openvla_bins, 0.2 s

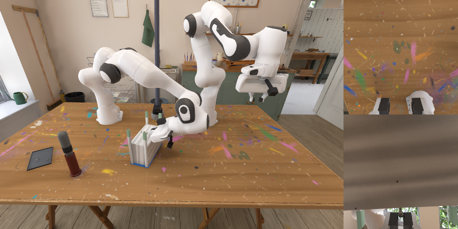R -95 82 816, -90 17 39, -31 37 -87, 6. L 384 -70 722, -2 89 45, -100 -2 0, 27. Camera 591, 1 -89 -45

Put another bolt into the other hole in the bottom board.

128 128 128 128 128 128 0 128 128 128 128 128 128 87
